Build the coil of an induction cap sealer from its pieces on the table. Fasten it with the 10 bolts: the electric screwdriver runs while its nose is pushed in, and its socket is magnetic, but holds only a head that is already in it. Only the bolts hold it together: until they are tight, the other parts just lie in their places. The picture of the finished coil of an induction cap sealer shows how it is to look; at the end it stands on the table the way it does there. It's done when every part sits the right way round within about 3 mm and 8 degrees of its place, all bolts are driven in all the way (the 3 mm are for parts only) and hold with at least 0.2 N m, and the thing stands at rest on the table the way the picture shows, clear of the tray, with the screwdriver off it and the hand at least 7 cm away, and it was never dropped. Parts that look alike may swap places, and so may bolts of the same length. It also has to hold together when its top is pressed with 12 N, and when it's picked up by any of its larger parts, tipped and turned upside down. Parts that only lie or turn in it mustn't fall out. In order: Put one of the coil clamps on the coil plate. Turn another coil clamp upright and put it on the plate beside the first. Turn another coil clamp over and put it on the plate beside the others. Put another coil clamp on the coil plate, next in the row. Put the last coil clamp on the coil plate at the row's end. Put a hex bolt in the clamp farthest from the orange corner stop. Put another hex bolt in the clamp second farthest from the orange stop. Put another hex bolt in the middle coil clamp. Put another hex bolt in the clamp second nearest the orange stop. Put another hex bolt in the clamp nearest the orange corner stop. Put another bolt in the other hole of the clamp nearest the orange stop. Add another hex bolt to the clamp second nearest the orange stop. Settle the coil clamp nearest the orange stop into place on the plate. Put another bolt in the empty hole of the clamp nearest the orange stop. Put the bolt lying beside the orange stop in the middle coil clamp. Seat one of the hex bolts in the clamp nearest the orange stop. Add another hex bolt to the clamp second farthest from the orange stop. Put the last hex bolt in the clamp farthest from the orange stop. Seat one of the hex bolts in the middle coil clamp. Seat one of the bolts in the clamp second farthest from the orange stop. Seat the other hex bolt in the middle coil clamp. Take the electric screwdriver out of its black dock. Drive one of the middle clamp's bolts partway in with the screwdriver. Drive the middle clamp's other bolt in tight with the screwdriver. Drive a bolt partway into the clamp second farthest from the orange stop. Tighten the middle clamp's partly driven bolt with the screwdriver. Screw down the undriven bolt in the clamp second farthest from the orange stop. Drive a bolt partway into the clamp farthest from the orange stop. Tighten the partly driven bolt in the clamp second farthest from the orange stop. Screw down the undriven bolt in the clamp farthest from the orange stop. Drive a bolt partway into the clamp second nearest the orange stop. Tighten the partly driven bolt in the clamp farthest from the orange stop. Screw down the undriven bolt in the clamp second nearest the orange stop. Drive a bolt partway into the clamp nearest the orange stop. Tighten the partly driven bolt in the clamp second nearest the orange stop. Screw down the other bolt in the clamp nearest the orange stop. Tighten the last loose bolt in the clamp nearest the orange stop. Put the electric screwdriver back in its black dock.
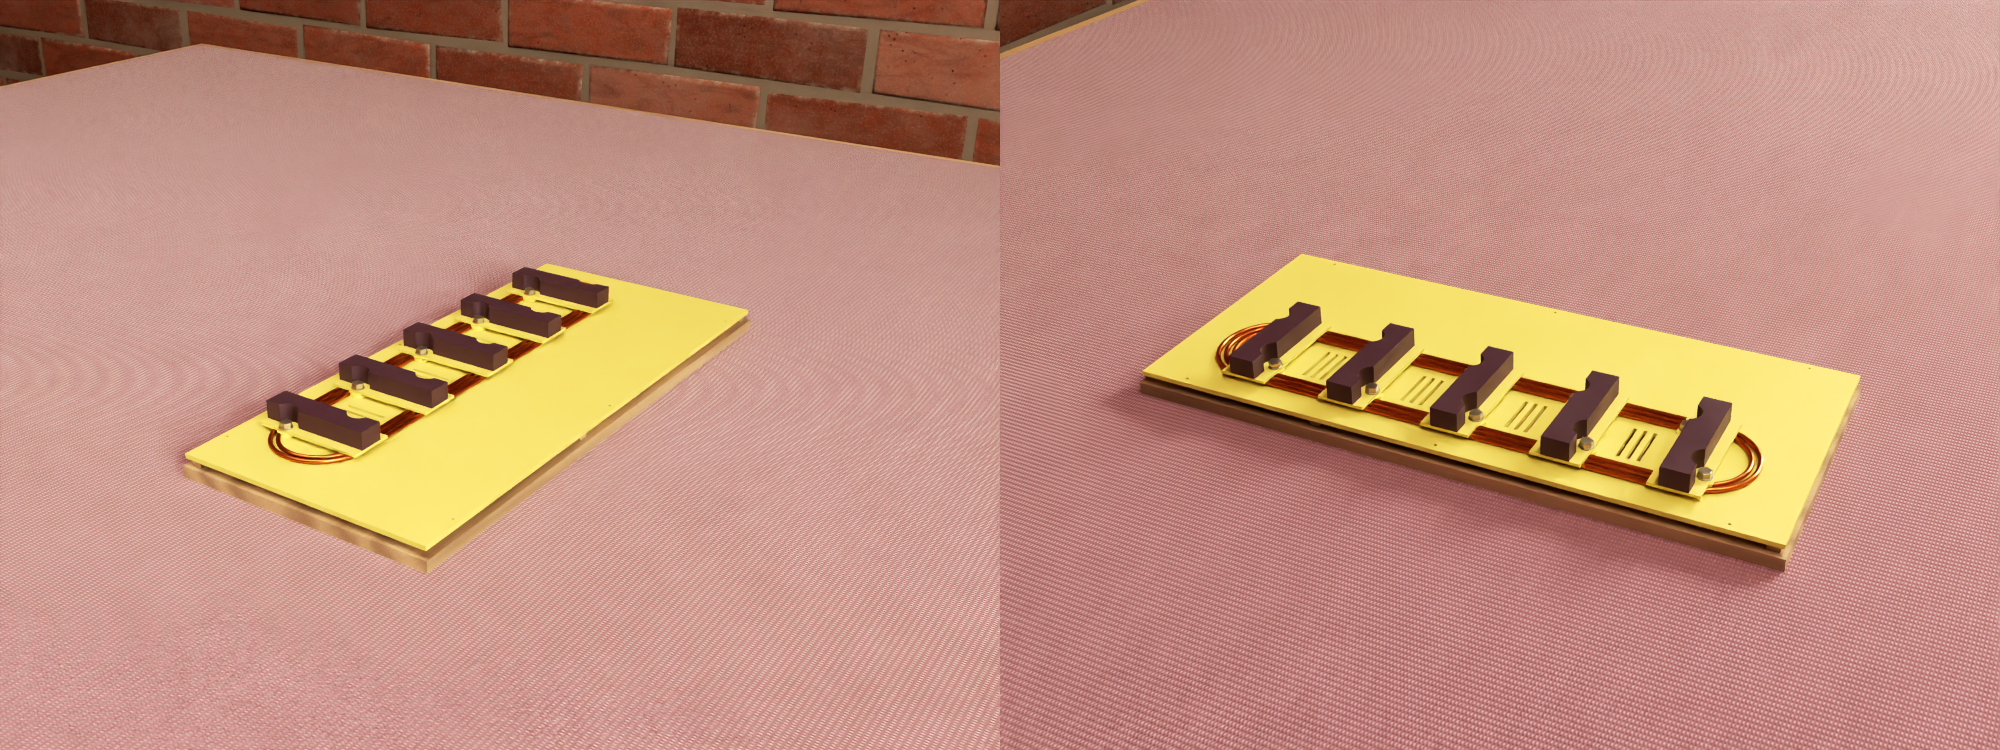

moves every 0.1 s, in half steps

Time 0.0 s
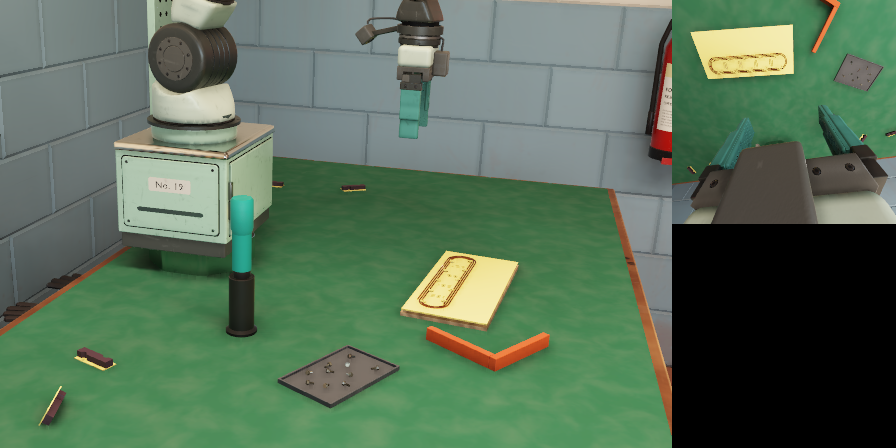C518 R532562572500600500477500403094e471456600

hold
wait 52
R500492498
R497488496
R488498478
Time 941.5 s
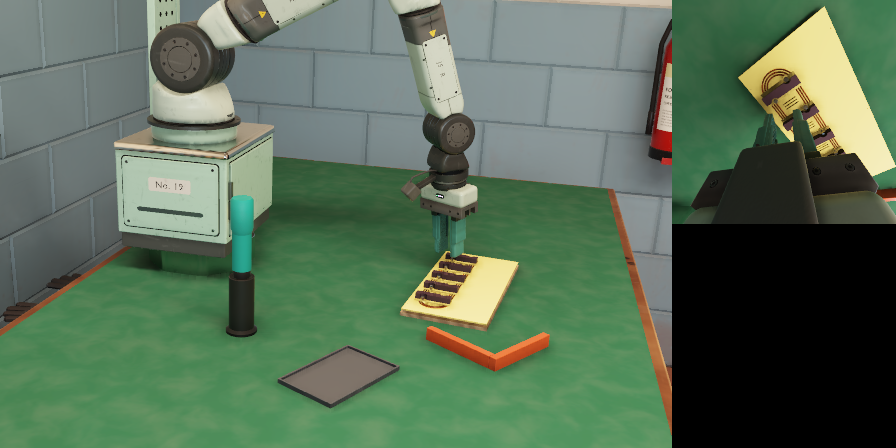C518 R556626613510599508566499425026e517494599

R495496493500560500500
R497498493500560500500
R499498492500558500503
R499498492502558500500
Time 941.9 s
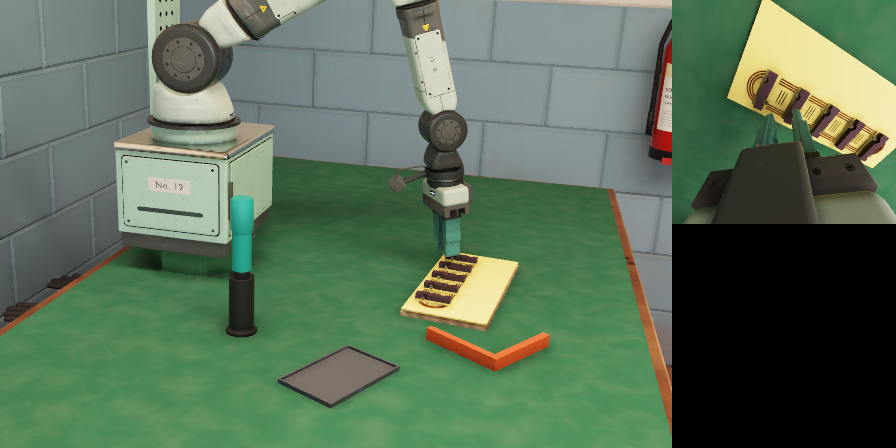C518 R555625612513599503526499404025e517492607

R499498492502560500505
R499498494500558500500
R501498494500558500500
R501498494500558500500
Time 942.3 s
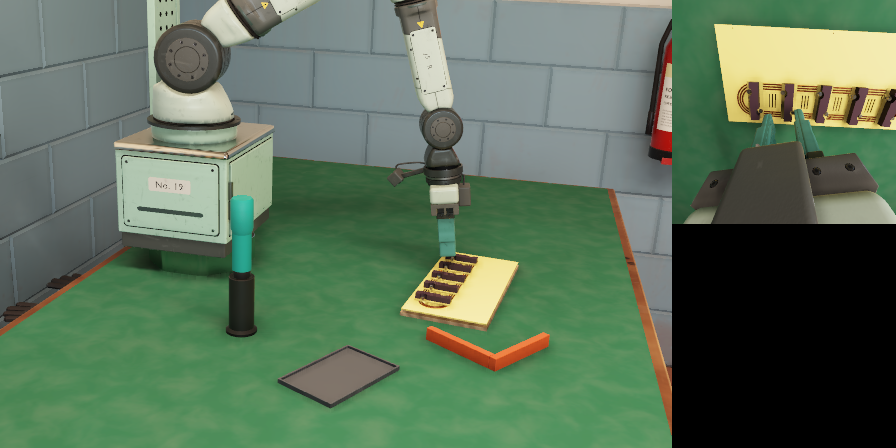C518 R555625610513599498482500402030e517491614

R503500493500560500500
R504500491500560500500
R504500491500556500505
R503500493500556500500
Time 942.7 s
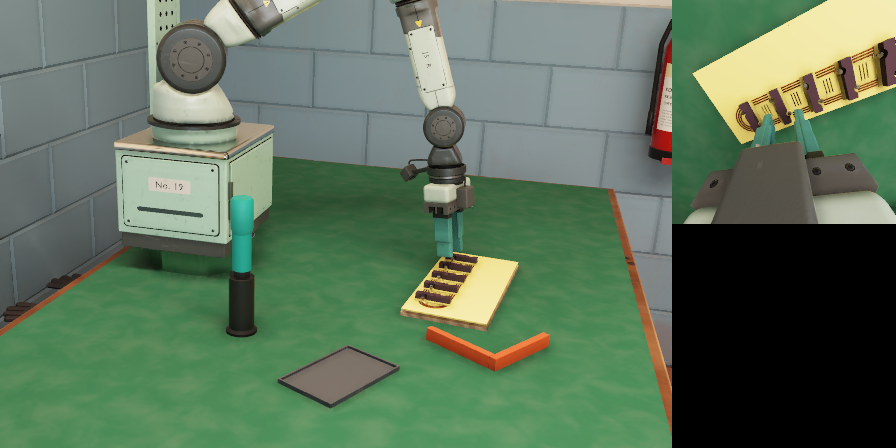C518 R556625608511599493440501420030e517492621

R504500491500558500500
R506500489498558500497
R506502489498560500500
R508502488500558498500
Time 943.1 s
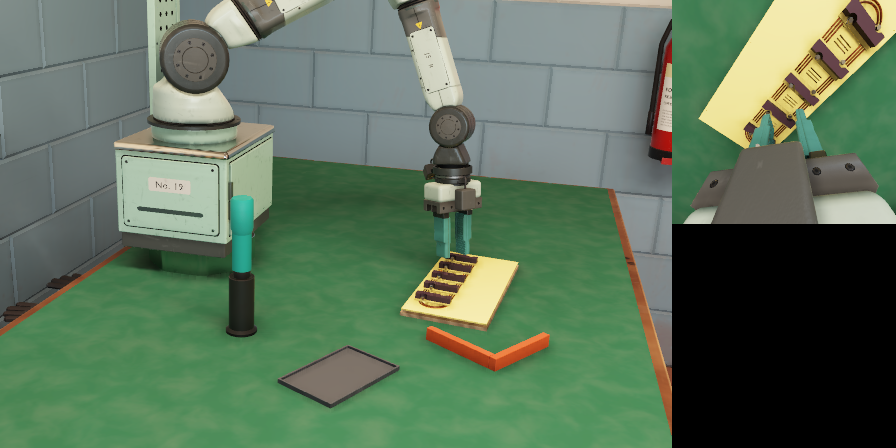C518 R557625606506599488411500454032e518495629

R508502486500558498500
R506502487500558500500
R506502487500560500500
R508504486498560500500
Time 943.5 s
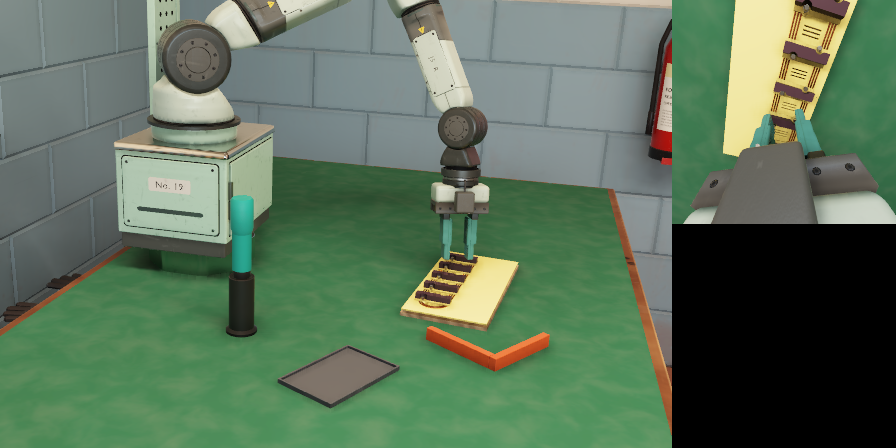C518 R559625603501599487400501497032e519500635

R508506486498556500500
R505510483500552500500
R503514485500538500500
R502514491500518500500
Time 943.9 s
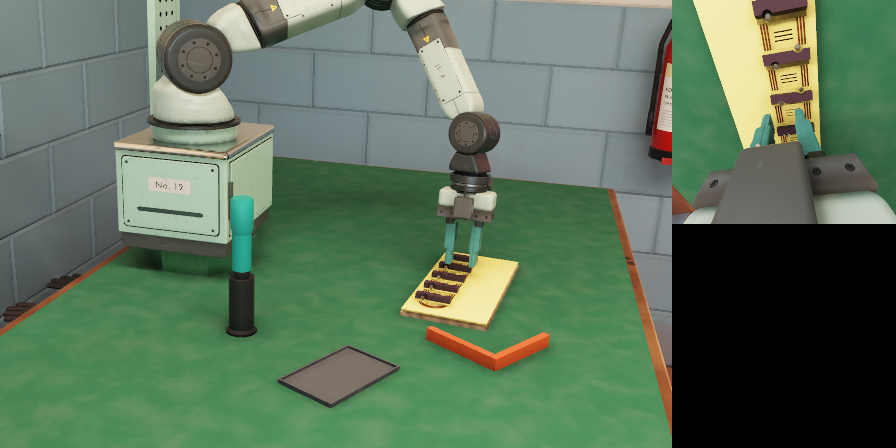C518 R560627600496599487406500534032e521506638

R501510496
hold
hold
hold
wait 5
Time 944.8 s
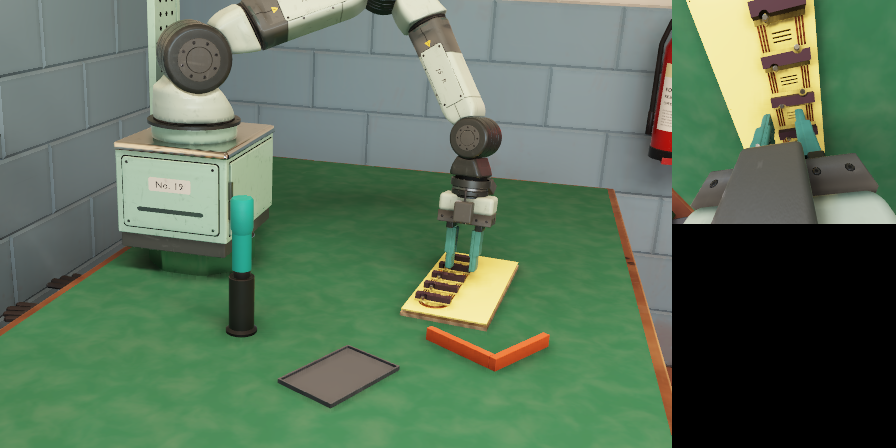C518 R560629600495599487407500536032e521507637

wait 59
R498500500502500500493
R498498500513500495500
R496494501525500491500
R495490497532500488493
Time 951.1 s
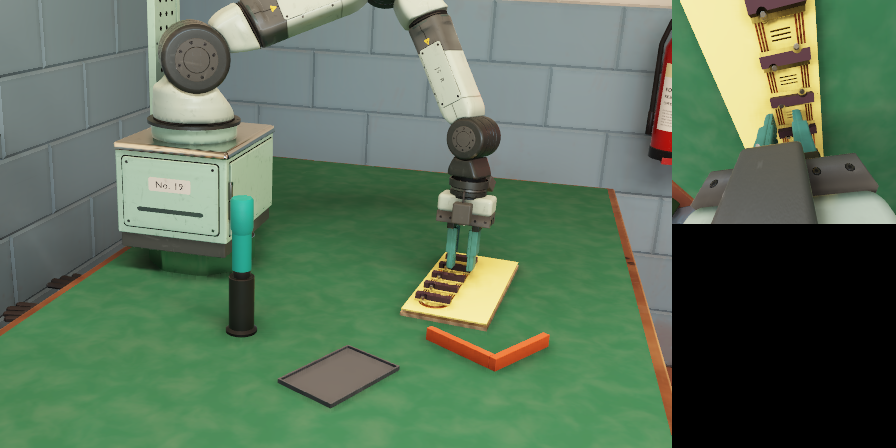C518 R560628600499600496407500536025e522503629

R496490499538500487500
R498498500534500488493
R500504498526500489500
R498508500515500495496
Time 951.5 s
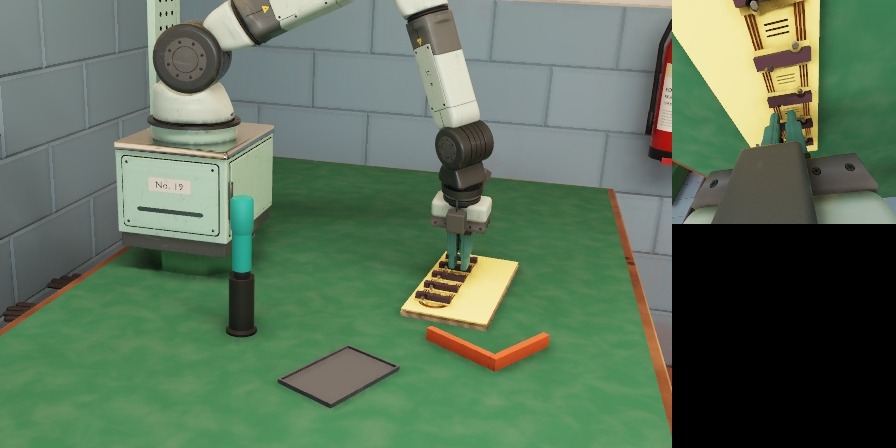C518 R559628599508598520407500536011e520498605

R498508500
R500504502502500500497
hold
hold
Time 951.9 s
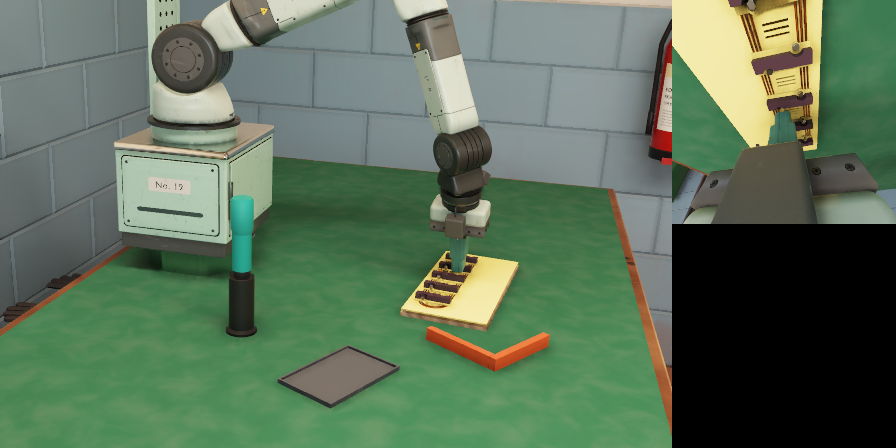C518 R559628599509597523407500536000e520499602

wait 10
R500502500
R500504498
R500504498
hold
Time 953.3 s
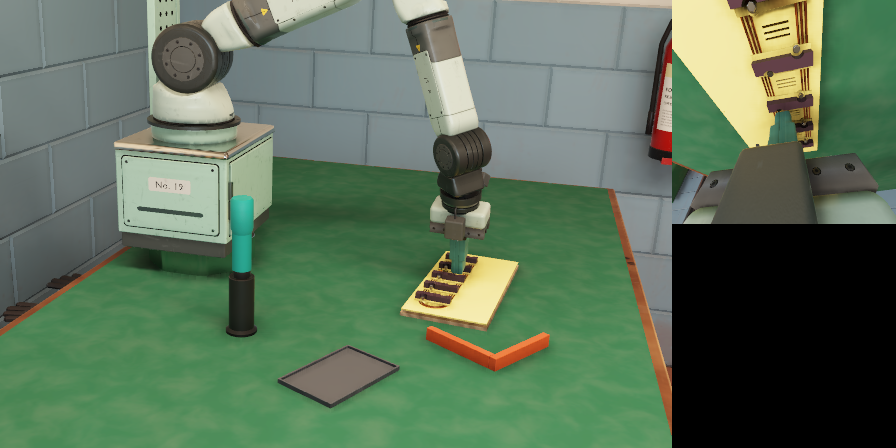C518 R559629599509597523407500536000e520499602

R500502500
hold
R500500500
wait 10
R500502500
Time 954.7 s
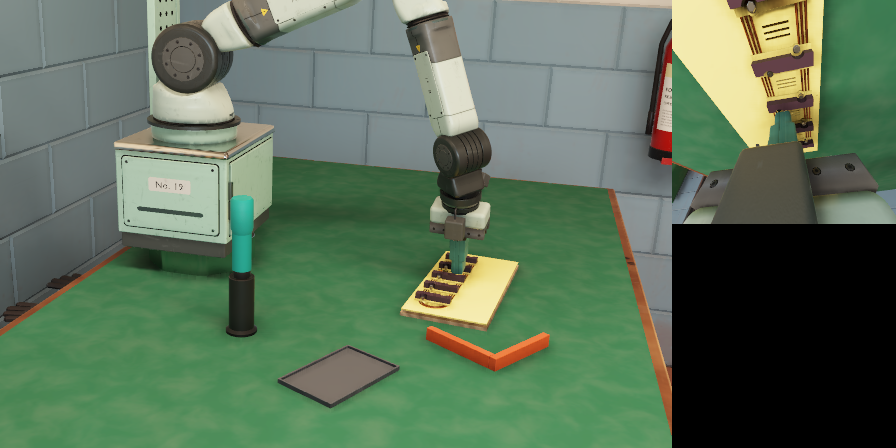C518 R559629599509597523407500536000e520500602

hold
R500502500
hold
hold
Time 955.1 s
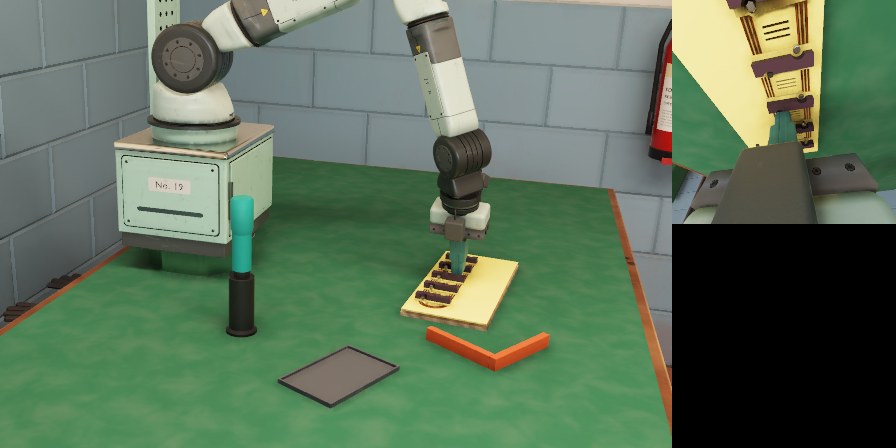C518 R559630599509597523407500536000e520500602

hold
hold
hold
R500502500
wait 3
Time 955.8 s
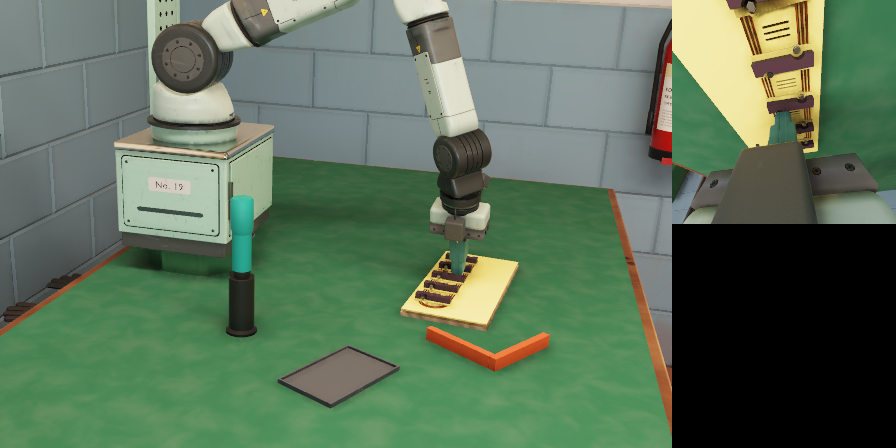C518 R559630599509597523407500536000e520500602

hold
hold
hold
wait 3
R500502502
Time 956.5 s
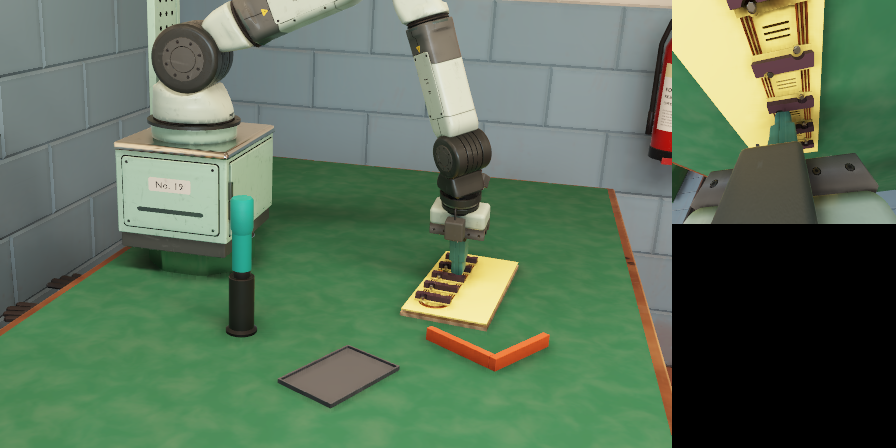C518 R559630599509597523407500536000e520500602

R501502504
hold
R498502502
hold
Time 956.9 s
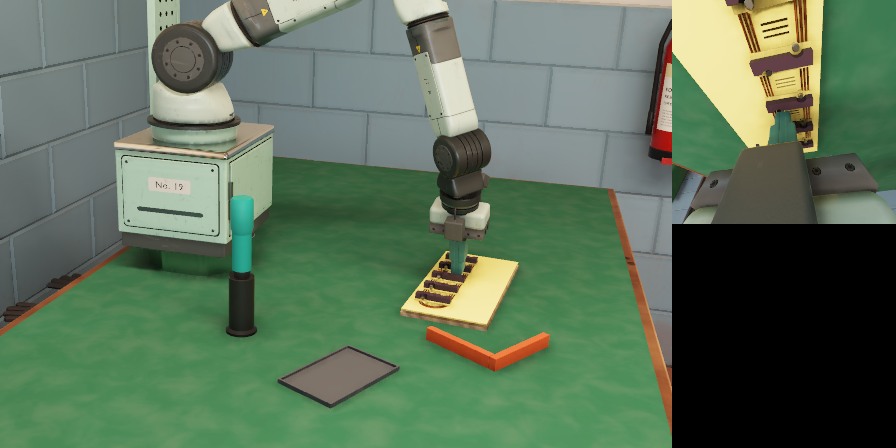C518 R559630600509597523407500536000e520500602

R500500500
R502498500
R502494500
R500494500
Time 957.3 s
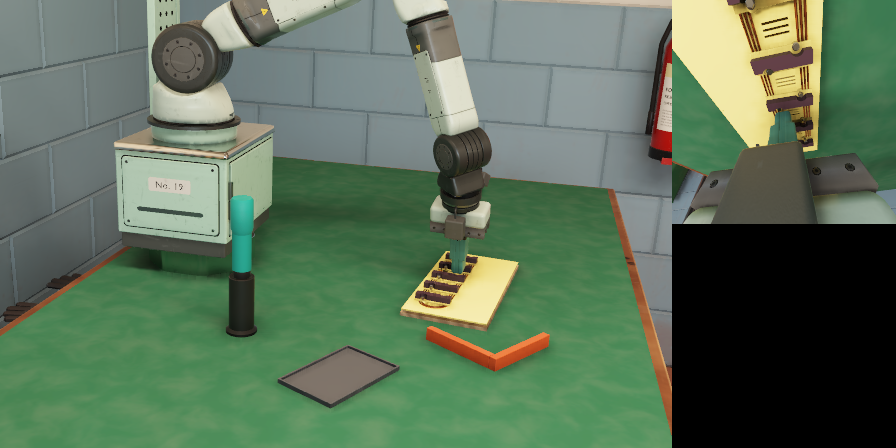C518 R559629600509597523407500536000e520499602

R500494500
R504496499500500500525
R506496499
R506498499
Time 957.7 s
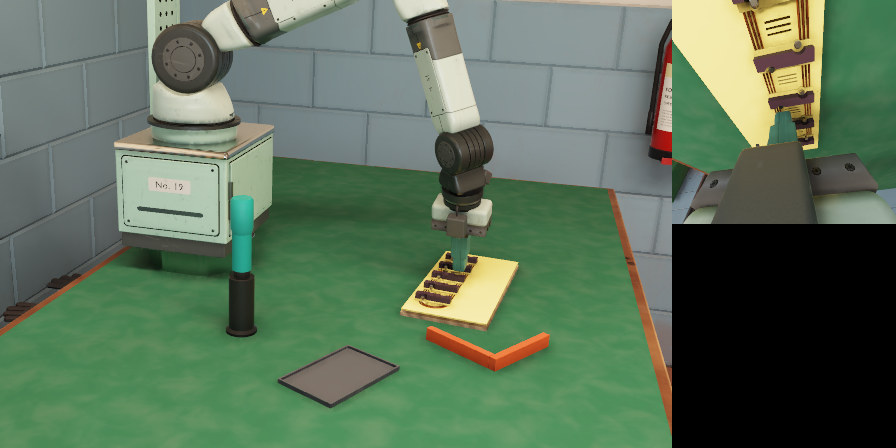C518 R560628600509597523407500536006e520499603

hold
R502500500
hold
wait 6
Re498498488
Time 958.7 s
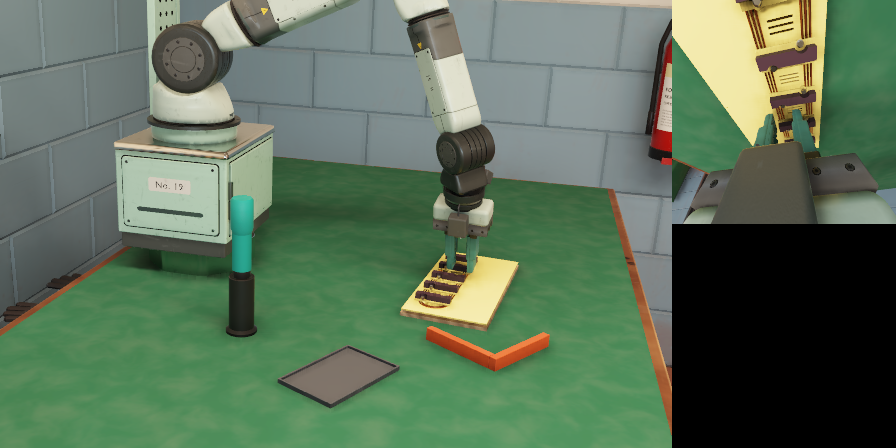C518 R560628599509597523407500536025e520499603

hold
hold
hold
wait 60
R500502500498500500496
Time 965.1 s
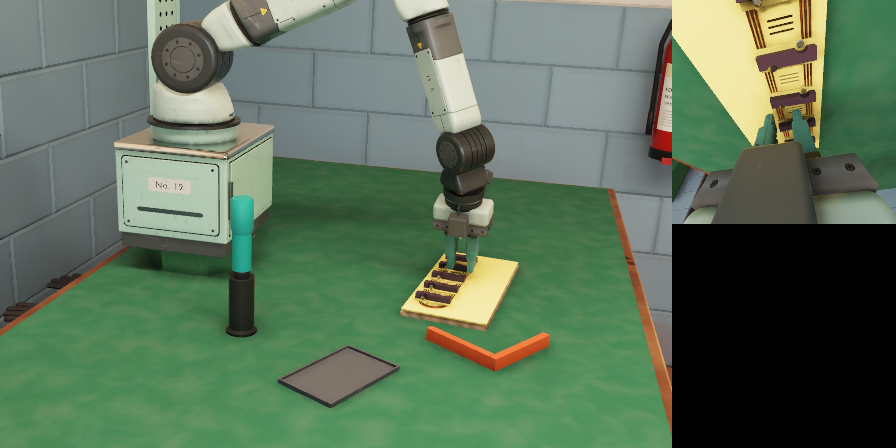C518 R560628599509597523407500536025e520499601

R500504500493500503500
R500506498487500505500
R500506498485500505500
R500504498485500507500
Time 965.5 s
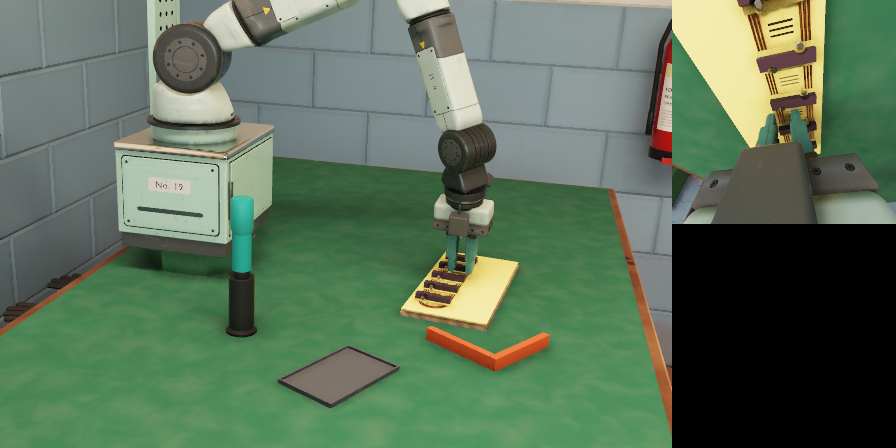C518 R560629599506599516407500536021e521500609

R500504500485500507500
R498506500483500505500
R498506500483500505500
R498506500485500505500
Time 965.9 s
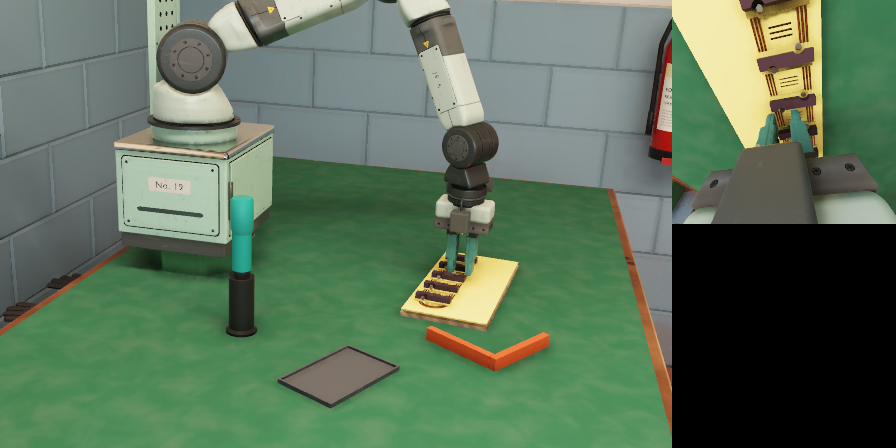C518 R560630599501600503407500536021e522502620

R500506498485500505500
R500504498487500505500
R500502500493500503500
hold
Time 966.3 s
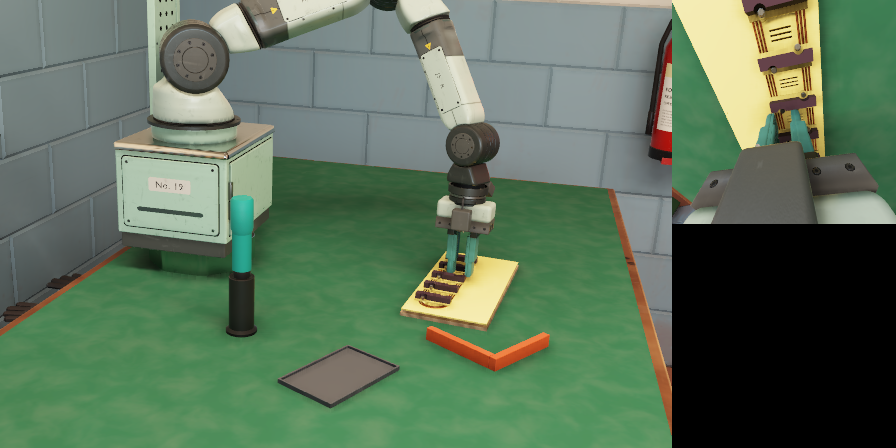C518 R560631599498600494407500536021e523505629

hold
R500500500
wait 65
R500500498
hold
hold
hold
hold
hold
hold
hold
hold
hold
hold
hold
hold
hold
hold
R500500500500500500486
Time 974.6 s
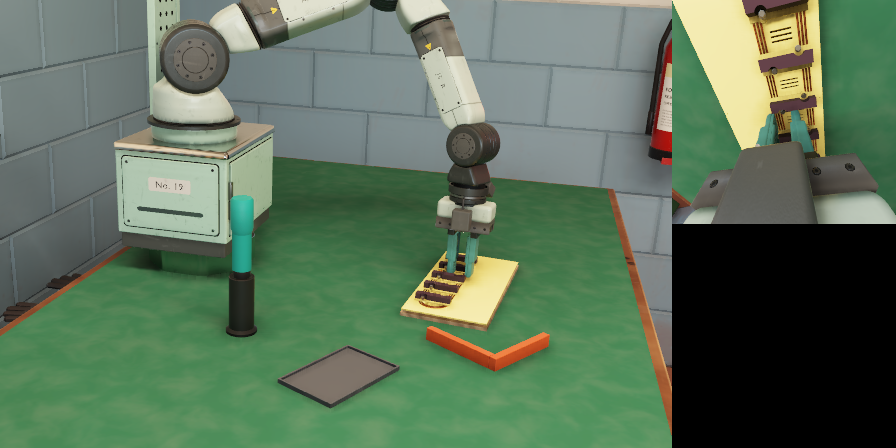C518 R560631599498600494407500536021e523505629

hold
hold
hold
hold
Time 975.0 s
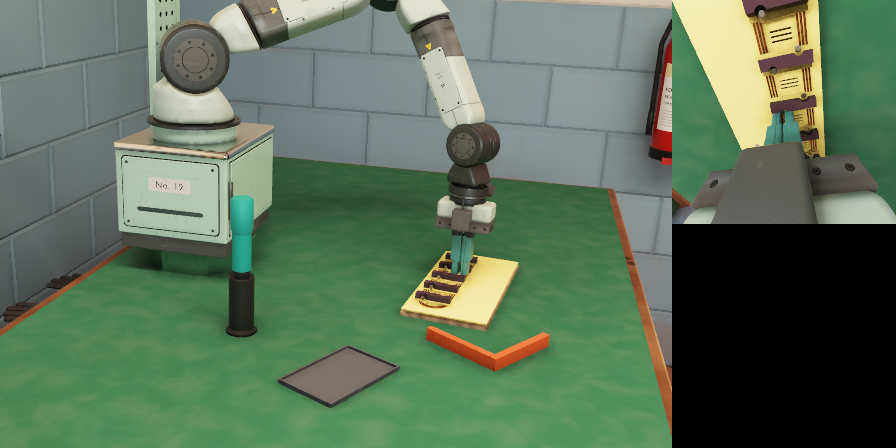C518 R560631599498600494407500536005e523505629

hold
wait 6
R500498500
hold
R500498500
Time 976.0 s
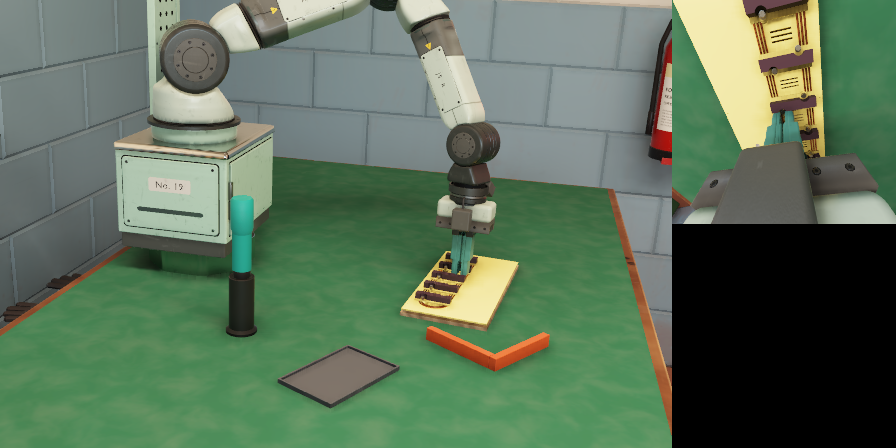C518 R560631599498600494407500536005e523505629

R500498500
hold
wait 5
R500500500496500501500
R500500500493500503500
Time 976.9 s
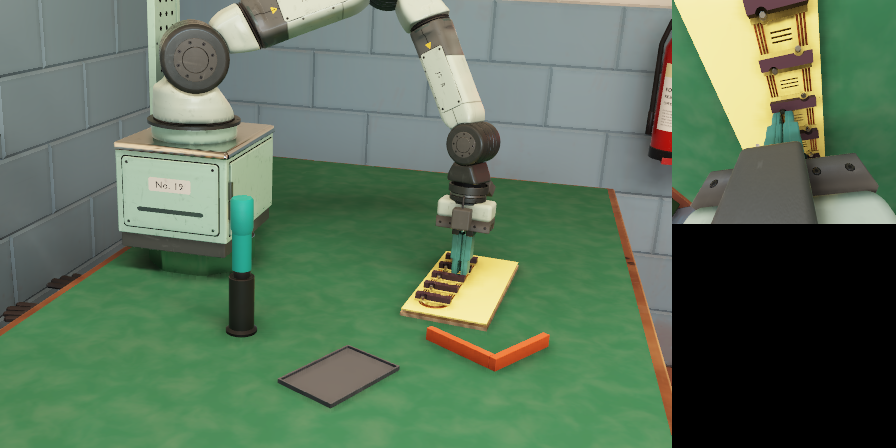C518 R560631599498600493407500536005e523505630

R500502500491500504500
R500502500492500501500
hold
R500500500498500500500
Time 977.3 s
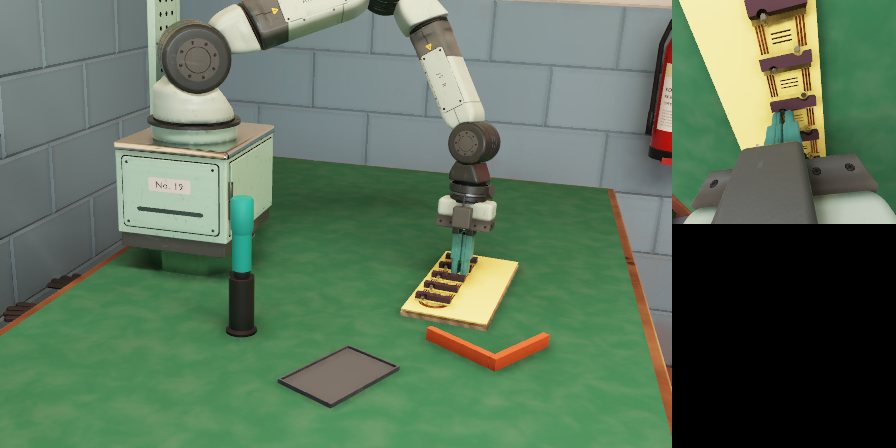C518 R560631599496599488407500536005e522507634

hold
hold
hold
hold
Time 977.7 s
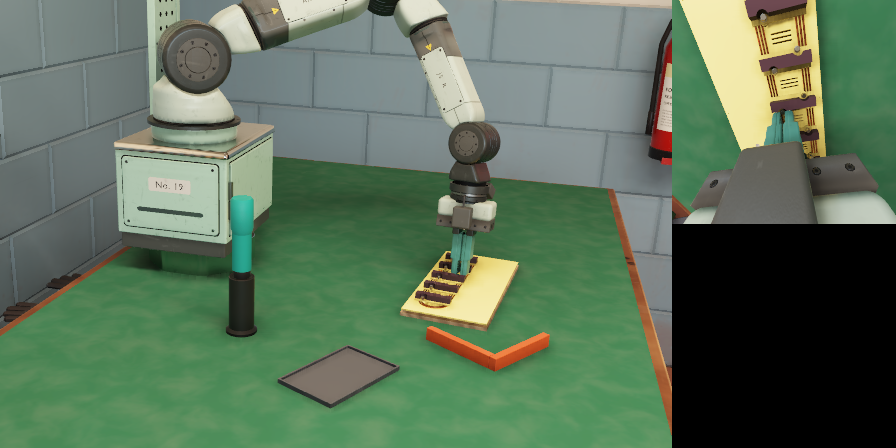C518 R560631599496599488407500536005e522507635

hold
hold
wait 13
R500500500498498500500
R500500502496496501500
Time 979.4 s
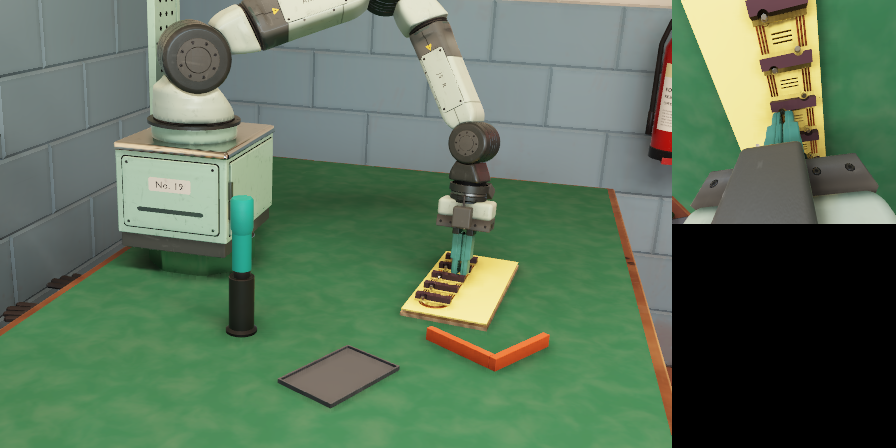C518 R560631599496599487406501535005e522507635

hold
hold
hold
hold
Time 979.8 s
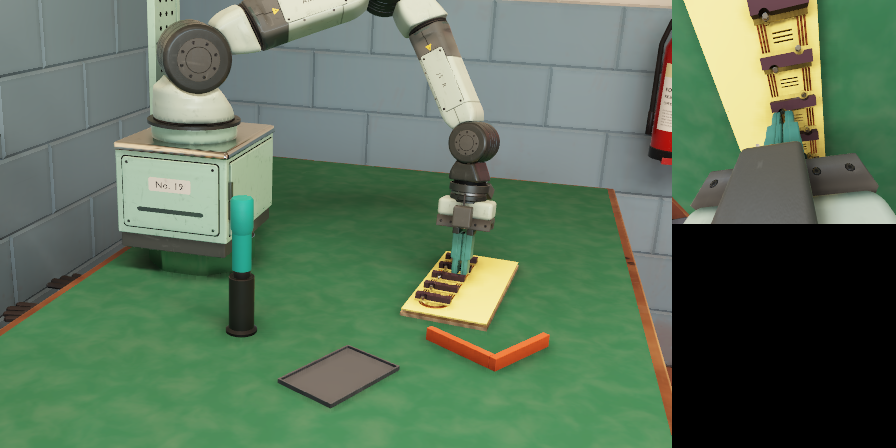C518 R560631599496599486406501534005e522508636

hold
hold
hold
hold
